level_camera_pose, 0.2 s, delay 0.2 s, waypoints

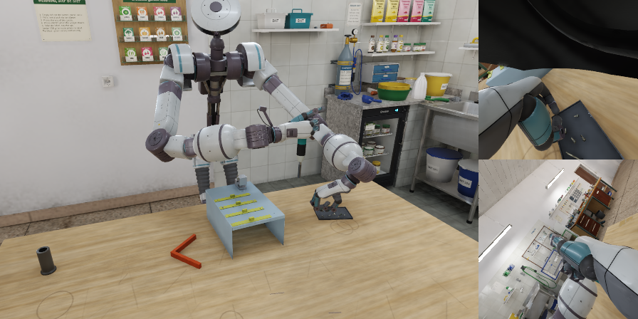R 288 332 1244, 62 -3 79, 79 -1 -62, 0, tips 86 116 98, 32 52 87, 7 52 86. L 356 724 1209, -3 100 9, 100 3 -3, 0, tips 24 -45 133, 27 -71 135, 8 -54 92. Base. Camera 752, 0 37 93, 100 1 0
R572583561562497579579499438000t500500500i500500500m500500500 L589681552497600509600503497000t500500500i500500500m500500500 B500500500

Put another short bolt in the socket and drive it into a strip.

R572583561561498579579499439000t497501500i501503494m501503493 L591680553496600506592502538000i500499500m501500499
